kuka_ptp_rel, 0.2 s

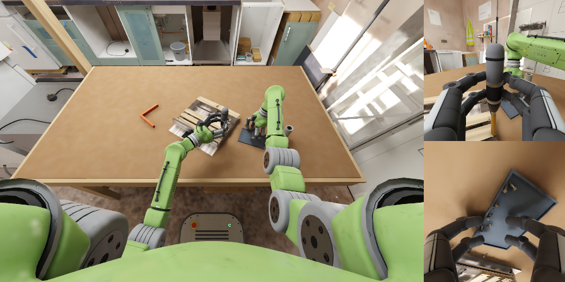R joints 8 22 38 41 65 -140 -141, 577 -225 770, -12 21 -97, -98 -17 9, 34, tips 18 -25 131, 18 25 131, -18 25 131, -18 -25 131. L joints -11 -31 45 88 87 -46 31, 534 -52 936, 65 -76 0, -76 -65 0, 22, tips 18 20 145, 18 -19 145, -18 -19 145, -18 20 146. Torso joints 620. Base. Head 0 58. Camera 103 -1 1453, 53 0 -85, 0 -100 0

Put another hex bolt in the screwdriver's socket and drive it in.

R: GRIP(34.2)
L: GRIP(7.5)
L: SET_thumb({thumb_x 0.9, thumb_y 0.0, thumb_z -1.0})
